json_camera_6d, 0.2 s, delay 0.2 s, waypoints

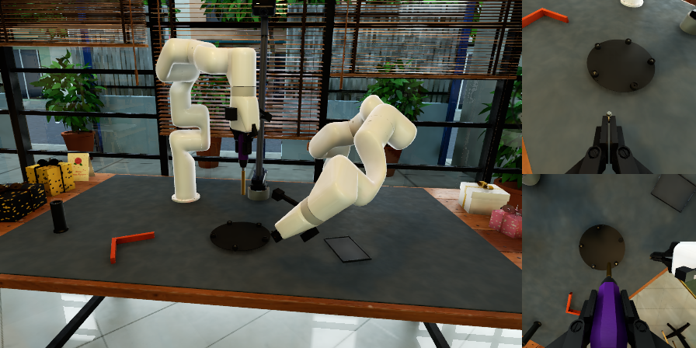R -55 -88 974, -1 95 30, 63 24 -74, 29. L 54 175 912, -52 52 68, 67 -25 70, 2. Camera 528, 2 -96 -29
{"right": {"position": [-0.055, -0.088, 0.974], "rotation": [0.779, -0.175, 0.603, 0.627, 0.240, -0.741], "gripper": 0.029}, "left": {"position": [0.054, 0.175, 0.912], "rotation": [-0.533, -0.818, 0.214, 0.668, -0.252, 0.700], "gripper": 0.002}}

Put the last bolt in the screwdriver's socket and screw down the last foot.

{"right": {"position": [-0.054, -0.088, 0.974], "rotation": [0.779, -0.178, 0.601, 0.627, 0.235, -0.743], "gripper": 0.000}, "left": {"position": [0.024, 0.147, 0.934], "rotation": [-0.326, -0.945, 0.020, 0.696, -0.226, 0.682], "gripper": 0.000}}
